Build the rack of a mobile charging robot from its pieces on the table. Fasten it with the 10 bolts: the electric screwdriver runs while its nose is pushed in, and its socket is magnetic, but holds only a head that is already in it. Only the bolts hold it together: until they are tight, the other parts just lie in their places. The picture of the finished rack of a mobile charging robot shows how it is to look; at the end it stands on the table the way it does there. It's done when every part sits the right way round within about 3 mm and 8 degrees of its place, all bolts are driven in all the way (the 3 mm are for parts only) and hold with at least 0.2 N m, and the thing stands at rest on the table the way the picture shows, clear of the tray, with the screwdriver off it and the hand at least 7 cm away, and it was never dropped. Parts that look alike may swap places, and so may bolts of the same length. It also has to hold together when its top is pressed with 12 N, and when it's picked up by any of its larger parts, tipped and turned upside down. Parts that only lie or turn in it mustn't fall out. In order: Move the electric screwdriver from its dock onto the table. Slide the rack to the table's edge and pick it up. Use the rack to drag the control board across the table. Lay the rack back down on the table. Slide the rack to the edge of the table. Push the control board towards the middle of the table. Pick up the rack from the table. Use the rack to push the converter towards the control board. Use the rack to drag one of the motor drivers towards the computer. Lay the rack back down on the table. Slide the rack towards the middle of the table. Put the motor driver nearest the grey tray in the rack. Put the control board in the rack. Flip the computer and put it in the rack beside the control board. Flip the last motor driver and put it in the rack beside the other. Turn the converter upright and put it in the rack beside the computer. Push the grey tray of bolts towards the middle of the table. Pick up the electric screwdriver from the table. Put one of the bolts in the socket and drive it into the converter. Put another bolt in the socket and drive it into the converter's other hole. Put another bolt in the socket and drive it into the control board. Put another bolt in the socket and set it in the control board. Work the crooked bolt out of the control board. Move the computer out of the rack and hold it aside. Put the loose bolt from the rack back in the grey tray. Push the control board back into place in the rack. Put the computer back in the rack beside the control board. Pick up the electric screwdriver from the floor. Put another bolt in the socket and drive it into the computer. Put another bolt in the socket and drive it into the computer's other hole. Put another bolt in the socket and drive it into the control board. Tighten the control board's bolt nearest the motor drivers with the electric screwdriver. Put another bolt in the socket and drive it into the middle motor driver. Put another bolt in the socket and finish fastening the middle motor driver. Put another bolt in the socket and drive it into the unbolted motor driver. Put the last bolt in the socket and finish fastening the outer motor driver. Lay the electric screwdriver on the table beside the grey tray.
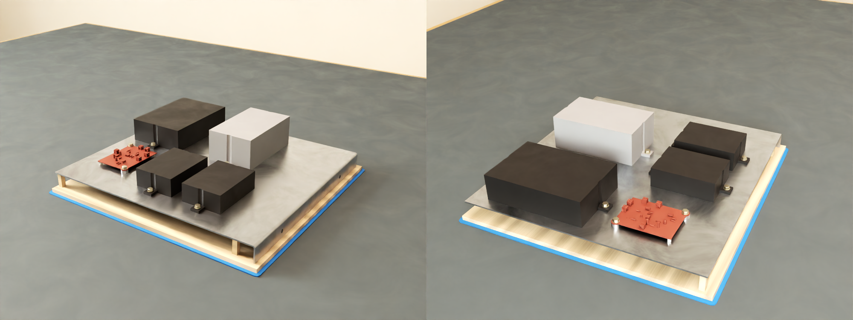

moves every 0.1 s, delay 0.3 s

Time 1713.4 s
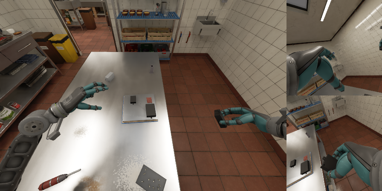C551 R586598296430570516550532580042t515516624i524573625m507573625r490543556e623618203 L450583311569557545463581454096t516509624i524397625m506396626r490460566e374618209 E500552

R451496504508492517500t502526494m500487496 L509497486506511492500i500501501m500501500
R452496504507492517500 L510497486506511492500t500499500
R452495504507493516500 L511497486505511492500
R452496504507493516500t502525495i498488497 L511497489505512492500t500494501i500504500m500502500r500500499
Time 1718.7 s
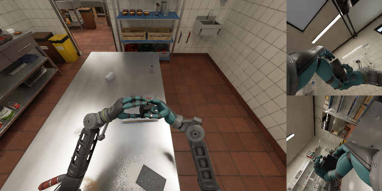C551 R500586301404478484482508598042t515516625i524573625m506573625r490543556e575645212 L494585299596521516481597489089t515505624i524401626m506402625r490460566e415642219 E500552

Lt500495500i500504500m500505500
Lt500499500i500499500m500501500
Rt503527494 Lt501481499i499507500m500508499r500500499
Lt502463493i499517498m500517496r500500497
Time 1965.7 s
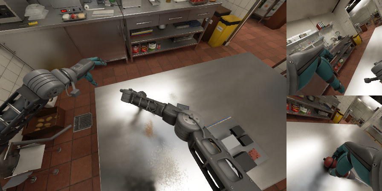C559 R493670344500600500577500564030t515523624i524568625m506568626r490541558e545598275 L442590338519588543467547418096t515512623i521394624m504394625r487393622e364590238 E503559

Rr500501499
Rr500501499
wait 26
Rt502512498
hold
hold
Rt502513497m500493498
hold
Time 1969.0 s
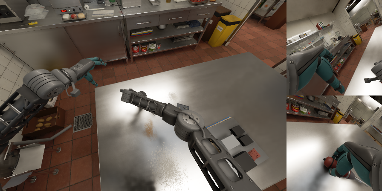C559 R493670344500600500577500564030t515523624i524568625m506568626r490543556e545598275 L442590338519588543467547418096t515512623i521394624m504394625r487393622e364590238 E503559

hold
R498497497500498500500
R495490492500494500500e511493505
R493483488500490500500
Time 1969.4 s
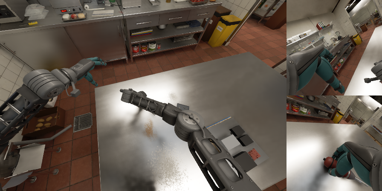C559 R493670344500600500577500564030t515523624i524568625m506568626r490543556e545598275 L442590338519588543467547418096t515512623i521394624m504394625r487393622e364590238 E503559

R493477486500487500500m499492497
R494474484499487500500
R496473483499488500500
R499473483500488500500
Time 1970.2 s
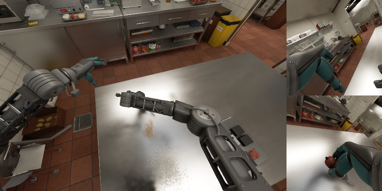C559 R490657334500600501558499582030t515523624i523568625m506568626r490543556e559592278 L442590338519588543466547418096t515512623i521394624m504394625r487393622e364590238 E503559

R515480488499489497500t500513497m500494498
R519482491499488494500
R522485493498487490500i500493498e520482500
R525486495497487488500t498512497
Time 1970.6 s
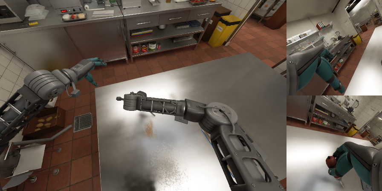C559 R493647327500600500542500591030t516523624i523568625m506567625r490543556e570588279 L442591338519588543466547418096t515512623i521394624m504394625r487393622e364590237 E503559

R527487495497487487500t497511498i499491498
R527488495498487488500t496510498
R527489495498487488500
R526489495498487488500m500496499
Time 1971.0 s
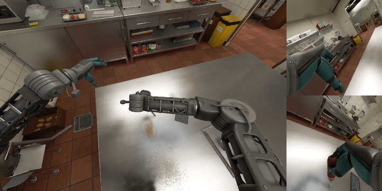C559 R501640324512599500525497597029t518524624i525570625m506566625r490543556e578581279 L442591338519588543466547418096t515512623i521394624m504394625r487393622e364590237 E503559

R525489495498486487500e517482496
R522489497498487490500t500511498
R518490499498490497500t501512498i499493498
R514491499499494506500
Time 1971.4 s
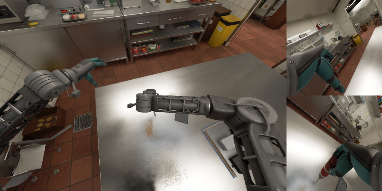C559 R513635322528596500507498600029t515524624i524569625m506566625r490543556e586575277 L442591338519588543466547418096t515512623i521394624m504394625r487393622e364590237 E503559

R510494499499498513500
R508496499498500518500t502511497
R506497500498500519500e531506480
R505498501499500517500
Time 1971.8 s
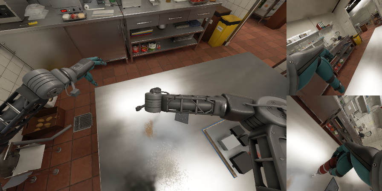C559 R521630322533594503492500600028t514524624i524568625m506565625r490543556e596570274 L442589338519588543467547418096t515512623i521394624m504394625r487393622e364590238 E503559

R503498501499500513500
R502499500499500509500
hold
hold
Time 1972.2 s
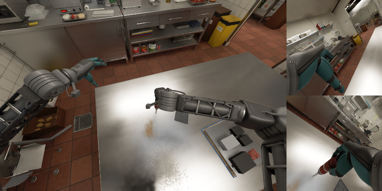C559 R523630321509600501491500600028t514524624i524568625m506565625r490543556e607574267 L442590338519588543467547418096t515512623i521394624m504394625r487393622e364590237 E503559

hold
Rt502511498i499492499
hold
hold
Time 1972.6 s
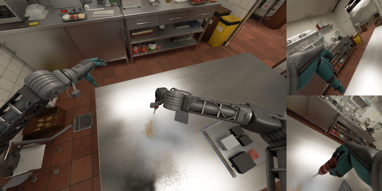C559 R523630321501600500491500600028t514524624i524568625m506565625r490543556e611575264 L442591338519588543467547418096t515512623i521394624m504394625r487393622e364590237 E503559

Ri498492498
hold
R500500500m500498499
R499503500
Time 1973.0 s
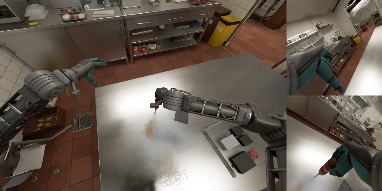C559 R523630321501600500491500600028t515524624i525568626m506565625r490543556e611575264 L442591338519588543467547418096t515512623i521394624m504394625r487393622e364590237 E503559

R499505500
R500505501
R500504501
R500499500
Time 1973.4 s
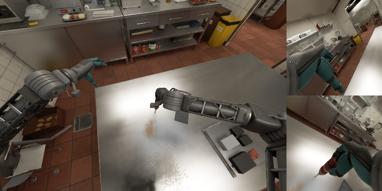C559 R523631321501600500492500600028t515524624i524568626m506565625r490543556e610575264 L442591338519588543467547418096t515512623i521394624m504394625r487393622e364590237 E503559

hold
hold
hold
hold
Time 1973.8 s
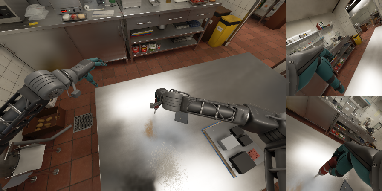C559 R523635320501600500492500600028t515524624i524568626m506565625r490543556e610579262 L443593338519588543466547418096t515512623i521394624m504394625r487393622e364593238 E503559

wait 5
R500500500t502509498i499493498m500499500
Rt501504499i500497499
Rt500499500i500501500m500501500
Rt500499500i500501500m500501500
Rt500499500
hold
hold
hold
hold
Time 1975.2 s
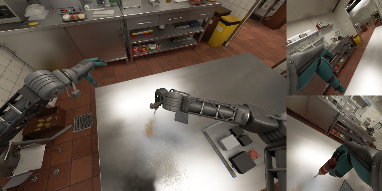C559 R523632321501600500492500600031t515522624i524570626m506566625r490543556e610576264 L442591338519588543467547418096t515512623i521394624m504394625r487393622e364590237 E503559

hold
hold
Ri499500500
hold
hold
hold
hold
Ri501500500
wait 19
R499500499499500501500
R497501495498500501500
R495502491497500501500
R493503489497500500500t500501500
R495504491497500500500t500499500i500502500m500503500
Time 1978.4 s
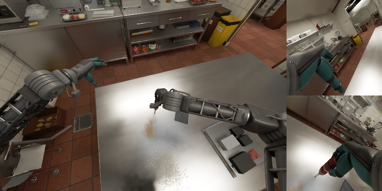C559 R522632321500600499492501600031t515522624i524571626m506566625r490543556e610576264 L442591338519588543467547418096t515512623i521394624m504394625r487393622e364590237 E503559

R497506495
R499506498m500503500
Rm500503500r500498505
R500501500r500497506
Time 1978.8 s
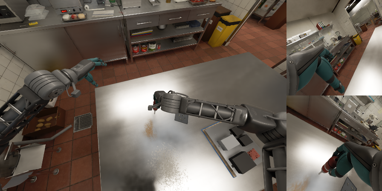C559 R520633317500600495492505600033t515522624i524571626m506568625r490543556e609577265 L442591338519588543466547418096t515512623i521394624m504394625r487393622e364590237 E503559

Ri500499500r500498508
Rm501501500
Rr500500504
Rt500501500
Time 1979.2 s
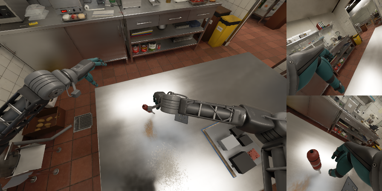C559 R520635317500600495491505600036t515521624i524572626m506571625r490540561e609578265 L442591338519588543467547418096t515512623i521394624m504394625r487393622e364590237 E503559

hold
R500505500
R500511500
R500516500
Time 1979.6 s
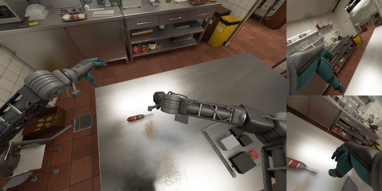C559 R520635317500600495491505600035t515522624i524572626m507572625r490540566e609578265 L442591338519588543467547418096t515512623i521394624m504394625r487393622e364590237 E503559

R500517500
R501516500
R500514500
R500510500
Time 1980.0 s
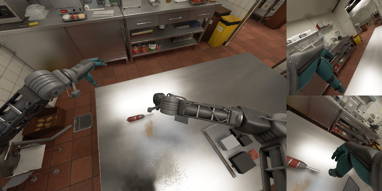C559 R520639317500600495491505600035t515522624i524571626m507572625r490540566e609579265 L442591338519588543467547418096t515512623i521394624m504394625r487393622e364590237 E503559

hold
hold
hold
hold
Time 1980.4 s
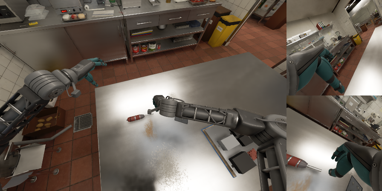C559 R520645317500600495491505600035t515522624i524571626m507572625r490540566e609582264 L442591338519588543467547418096t515512623i521394624m504394625r487393622e364590237 E503559

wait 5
R500501500
R500502500
R500502500
R500502500
Re500497501
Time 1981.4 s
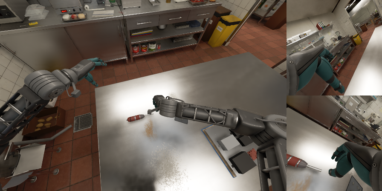C559 R520645317500600495491505600035t515522624i524571626m507572625r490540566e609582264 L442591338519588543467547418096t515512623i521394624m504394625r487393622e364590237 E503559

R500502500
hold
R500502500
R500502500
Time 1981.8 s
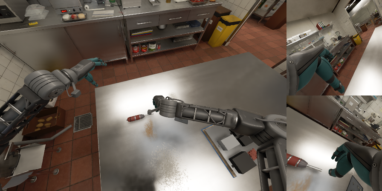C559 R520645317500600495491505600035t515522624i524571626m507572625r490540566e609582264 L442591338519588543467547418096t515512623i521394624m504394625r487393622e364590237 E503559

R500502500
R500502500
hold
R500502500
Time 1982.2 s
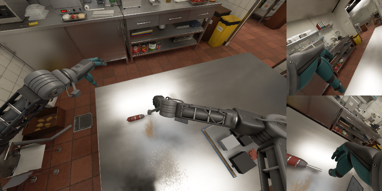C559 R520646317500600495491505600035t515522624i524571626m507572625r490540566e608582264 L442590338519588543467547418096t515512623i521394624m504394625r487393622e364590237 E503559

hold
hold
hold
hold
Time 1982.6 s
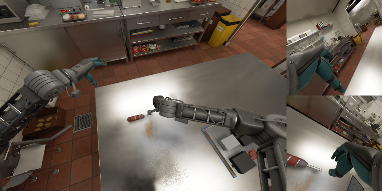C559 R520647317500600495491505600035t515522624i524571626m507572625r490540566e608582264 L442591338519588543467547418096t515512623i521394624m504394625r487393622e364590237 E503559

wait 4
R500501500t500502500i500497500m500498500
Rt500504500i500494500m500495500
R500502500t500504500i500494500
Rt500504500i500494500m500495500
Rt500504500i500494500m500495500
Rt500504500i500494500m500495500
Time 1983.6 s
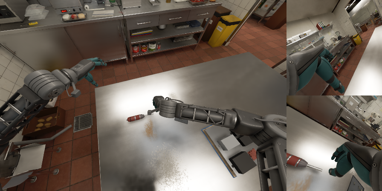C559 R520647317500600495491505600028t515525624i524567626m507569625r490540566e608583264 L442591338519588543467547418096t515512623i521394624m504394625r487393622e364590237 E503559

Rt500504500i500494500m500495500
Rt500504500i500494500m500495500
Rt500504500i500493500m500495500
Rt500504500i499493499m500495500
